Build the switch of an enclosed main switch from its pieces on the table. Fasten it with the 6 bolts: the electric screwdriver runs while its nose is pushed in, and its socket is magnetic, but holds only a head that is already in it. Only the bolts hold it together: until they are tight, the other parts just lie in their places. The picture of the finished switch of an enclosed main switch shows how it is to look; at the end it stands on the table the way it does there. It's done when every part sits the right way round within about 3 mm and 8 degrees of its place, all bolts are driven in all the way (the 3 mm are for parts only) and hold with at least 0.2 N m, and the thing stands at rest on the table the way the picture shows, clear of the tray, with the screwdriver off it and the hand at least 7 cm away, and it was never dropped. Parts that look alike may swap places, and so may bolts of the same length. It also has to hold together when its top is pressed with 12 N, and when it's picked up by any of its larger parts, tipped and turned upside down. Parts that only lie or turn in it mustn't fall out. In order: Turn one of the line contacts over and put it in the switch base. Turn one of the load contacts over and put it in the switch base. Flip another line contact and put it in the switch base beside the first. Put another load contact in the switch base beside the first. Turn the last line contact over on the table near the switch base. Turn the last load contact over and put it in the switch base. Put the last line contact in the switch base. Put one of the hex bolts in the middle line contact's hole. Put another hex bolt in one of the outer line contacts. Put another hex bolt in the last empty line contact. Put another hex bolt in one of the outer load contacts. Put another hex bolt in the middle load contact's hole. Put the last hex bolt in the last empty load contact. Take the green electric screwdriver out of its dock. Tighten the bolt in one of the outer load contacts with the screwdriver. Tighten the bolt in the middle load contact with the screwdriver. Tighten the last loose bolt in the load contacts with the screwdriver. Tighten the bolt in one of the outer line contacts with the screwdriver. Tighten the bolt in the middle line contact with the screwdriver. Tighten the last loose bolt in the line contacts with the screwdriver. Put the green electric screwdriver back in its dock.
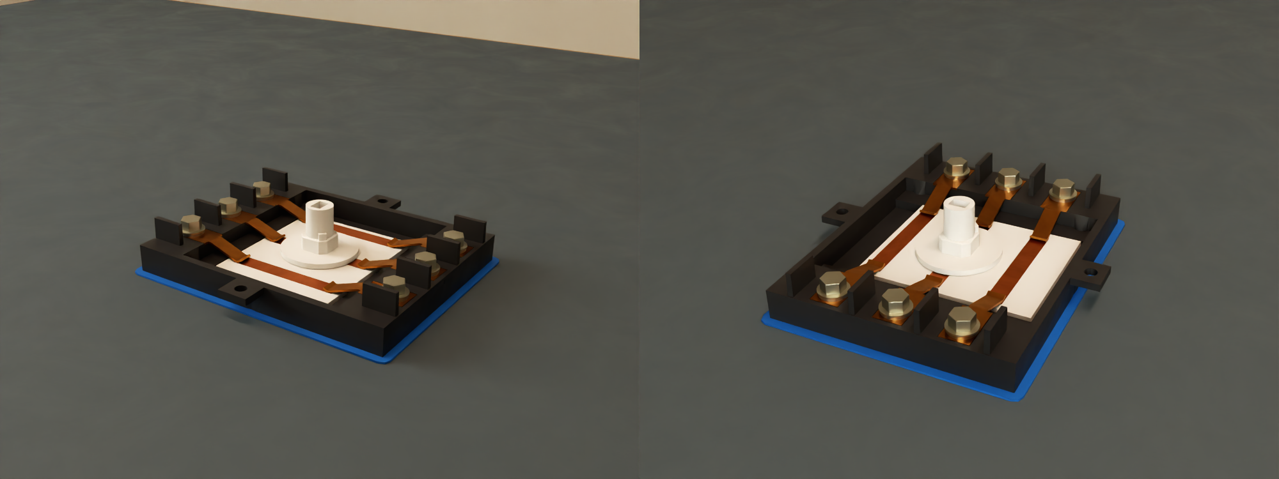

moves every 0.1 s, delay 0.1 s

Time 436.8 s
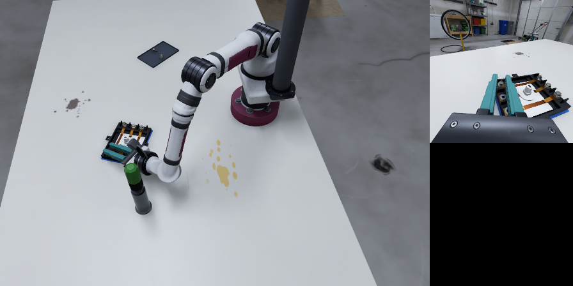C551 R423714419419527552555502584017

R507490532486517501500
R509493540482522502500
R510496544480526503500
R511499545479528504500
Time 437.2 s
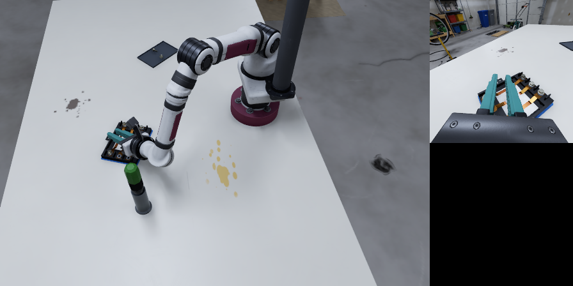C551 R427711435436540566576522561017

R511500543480528505500
R510499541481528506500
R510499538482529507500
R510500537483530507500
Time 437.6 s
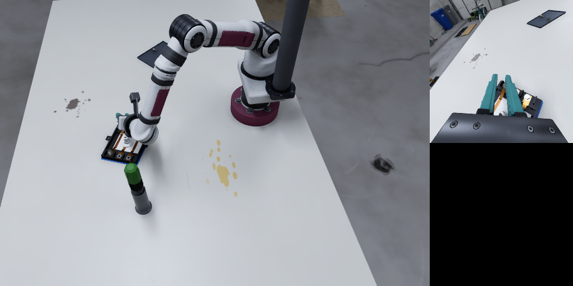C551 R431711452460556573589542517017

R509500536484530508500
R509500536485529509500
R509500535486530509500
R509501534487530509500
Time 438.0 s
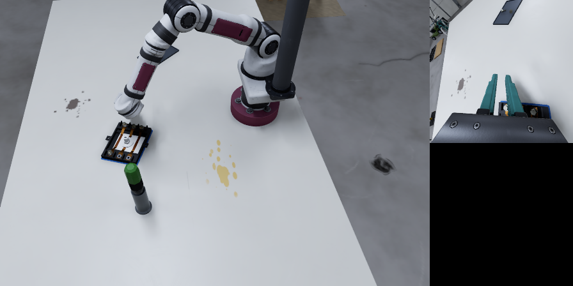C551 R435711467484569571580551468017

R509501534487530509500
R509500533488530510500
R508501532489530510500
R508501532490530510500
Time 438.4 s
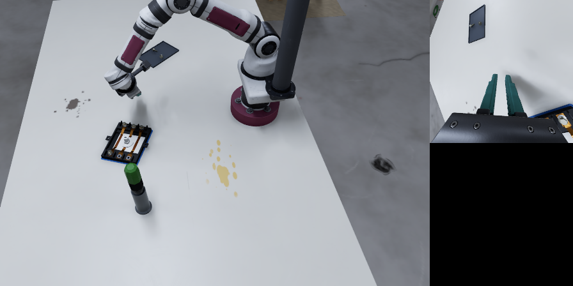C551 R438711481503581559548551429017

R508501532491531510504
R508501531492531510500
R508502530492531510500
R507502530493531510500
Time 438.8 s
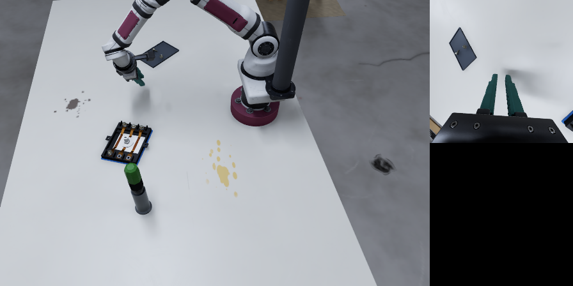C551 R441712494514589543503544410017

R507502530493531510504
R508502531494531510497
R508502531494531509500
R507502531495532509500
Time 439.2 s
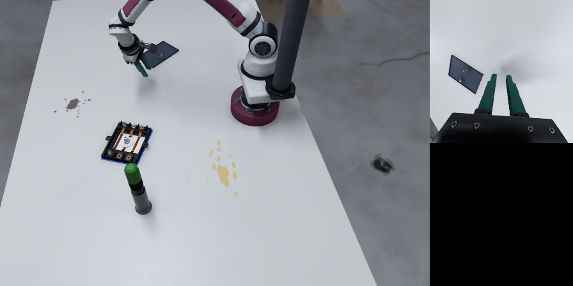C551 R444713508517595526455531416018

R507502531495532509500
R508503530495532509500
R507504530496531509500
R507504531496532509500
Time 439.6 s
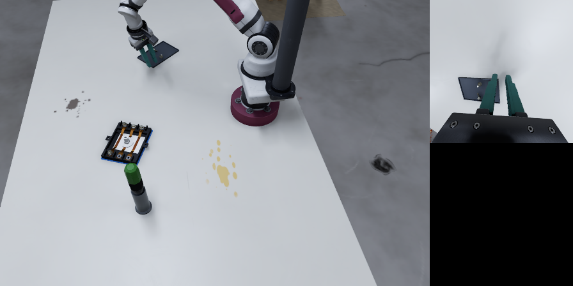C551 R447713520514598512421519441018

R507504532496532509500
R507505532497531509500
R507506530497529508500
R506508524498523506500
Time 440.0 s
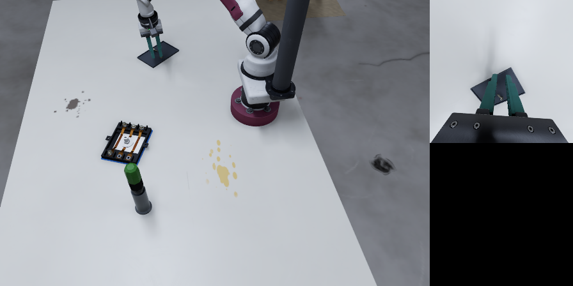C551 R450715533504600502402505483018

R504509516499516504500
R502507509500508502500
R501503503500503501500
hold
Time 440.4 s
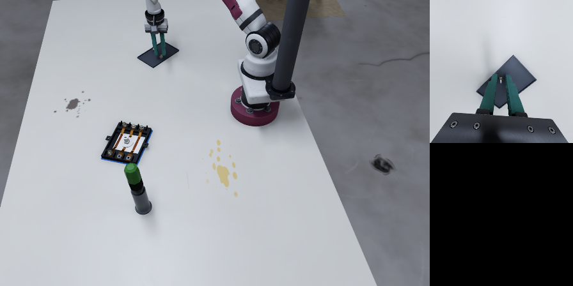C551 R452719540499600499400499504018

R500500500
hold
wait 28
R500501500500498500500
R500503500500496500503
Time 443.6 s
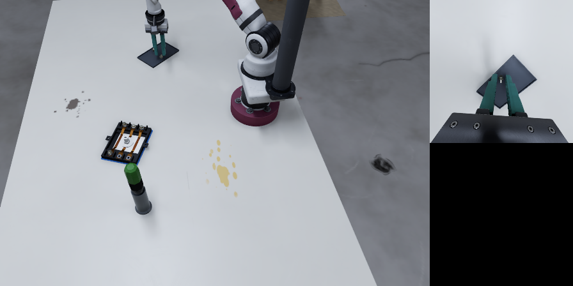C551 R452719540499600499400499503018

R501506499500494500500
R501509499500493500500
R500509499500495500496
R500508500
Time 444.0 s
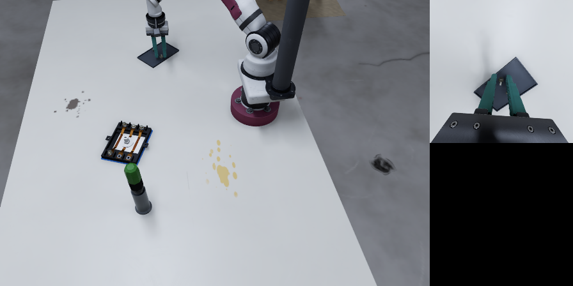C551 R452722539499600499400499494021

hold
R500502500
hold
hold
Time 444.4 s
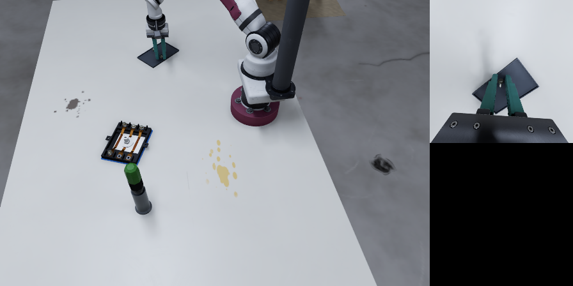C551 R452723539499600499400499494017

R500500500500500500483
hold
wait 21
R500499500
R500497500
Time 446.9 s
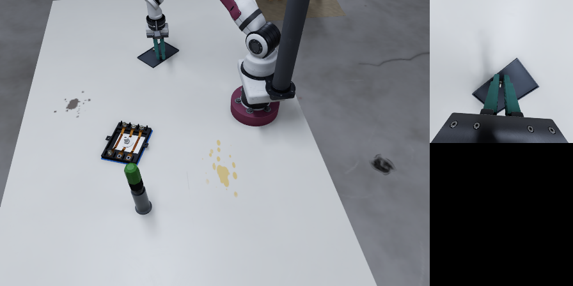C551 R452723539499600499400499494010

R500492499501498500500
R499488495501495499500
R498487487502488496500
R496488479503481494500
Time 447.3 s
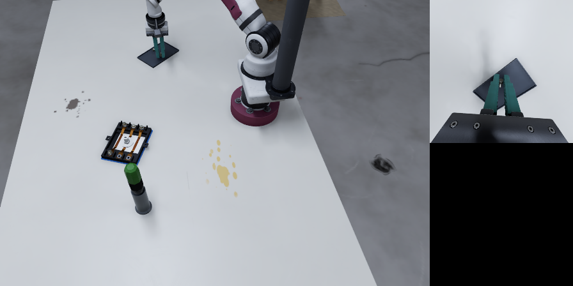C551 R452720538500600501401500489010

R494489473504475493500
R494492469504471491500
R494494468505469491500
R494495469505469491500
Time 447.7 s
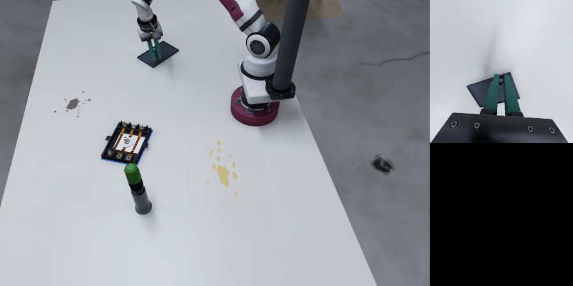C551 R449715526510599510413513452010

R495495469505469491500
R495495468506468490500
R495495468506469490500
R494496468506469491500
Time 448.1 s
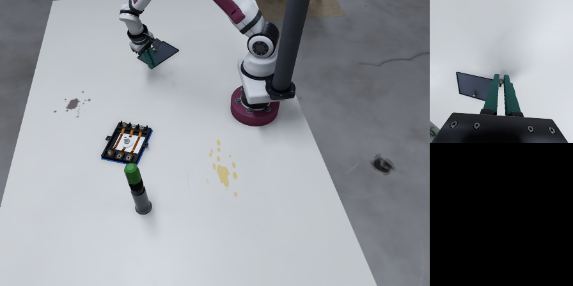C551 R447713512515596525447529420010

R494496469506469491500
R494497469507469491500
R495497469508470491500
R495497469508470491500
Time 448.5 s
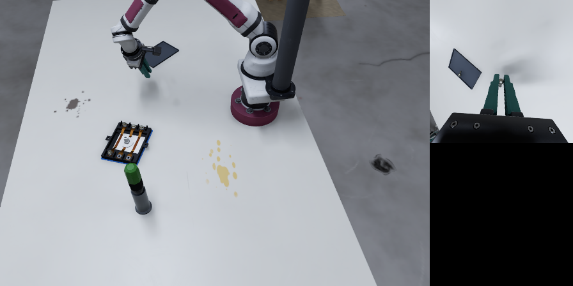C551 R445712500513591539486541410010

R494497469508470491500
R494496469509470491500
R494496469510470491500
R494497469510470491500
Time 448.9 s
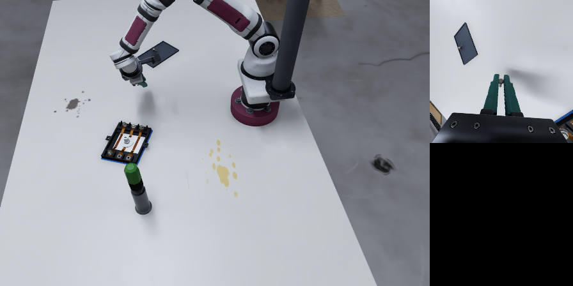C551 R443711486503583555532552420010

R494497469511470492500
R494497468511470492500
R494498467512470492500
R494498467513470493500
